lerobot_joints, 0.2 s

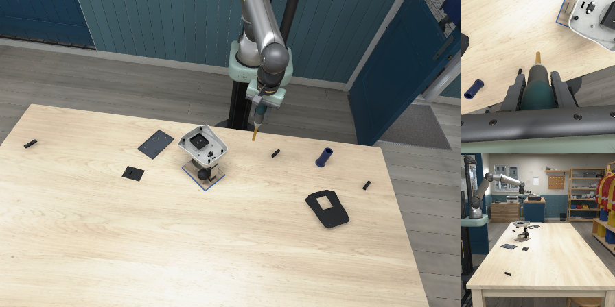R joints 29 33 45 85 -23 73 -144, 592 16 1143, -1 1 -100, -30 -95 0, 34. Torso joints 589. Base. Camera 1214 -102 1788, -57 4 -82, -7 99 9
{"j1.pos": 28.9, "j2.pos": 33.2, "j3.pos": 45.3, "j4.pos": 84.6, "j5.pos": -23.4, "j6.pos": 72.6, "j7.pos": -143.7, "grip.pos": 31, "t1.pos": 588.7, "forward.pos": 0.0, "left.pos": 0.0, "turn_left.pos": 0.0}

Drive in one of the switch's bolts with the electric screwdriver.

{"j1.pos": 31.7, "j2.pos": 35.3, "j3.pos": 44.1, "j4.pos": 80.8, "j5.pos": -24.4, "j6.pos": 74.5, "j7.pos": -141.7, "grip.pos": 22, "t1.pos": 589.7, "forward.pos": 0.0, "left.pos": -0.1, "turn_left.pos": 0.0}
